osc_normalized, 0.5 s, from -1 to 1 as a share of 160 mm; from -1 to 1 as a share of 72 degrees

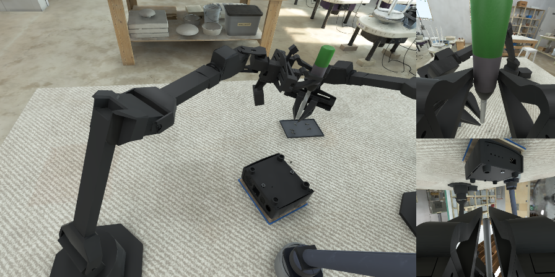R 363 -102 169, -74 62 -28, -64 -77 0, 9. L 357 -97 315, -17 -97 -18, -99 17 2, 32. Camera -121 261 625, 67 -13 -73, -14 -99 5

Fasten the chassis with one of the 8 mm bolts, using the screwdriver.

[0.071, -0.056, -0.002, 0.005, -0.003, 0.004, 0.33, 0.000, -0.001, -0.002, 0.000, 0.000, 0.000, 0.16]
